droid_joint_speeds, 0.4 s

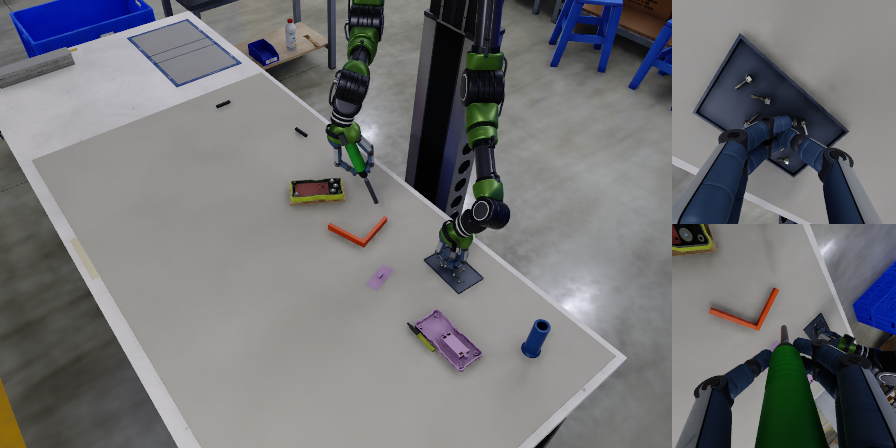R joints -45 30 67 -15 -85 -95, 488 227 1005, -21 39 -90, -75 52 40, 21, tips 0 -20 145, 12 18 146, -12 19 147. L joints 53 14 50 37 -83 58, 372 502 779, -1 1 -100, 53 -85 -1, 0, tips 0 1 143, 12 -1 144, -12 -1 145. Torso joints 796. Base. Camera 1236 1101 1995, -42 -55 -73, -80 61 0

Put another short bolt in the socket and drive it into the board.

[0.00, 0.00, 0.00, 0.00, 0.00, 0.00, 0.95, 0.000, 0.000, 0.000, 0.000, 0.000, 0.000, 0.000, 0.000, 0.000, 0.00, -0.03, 0.09, 0.00, -0.05, 0.03, 1.00, 0.000, 0.000, 0.000, 0.000, 0.000, 0.000, 0.000, 0.000, 0.000, 0.000, 0.000, 0.000, 0.000]
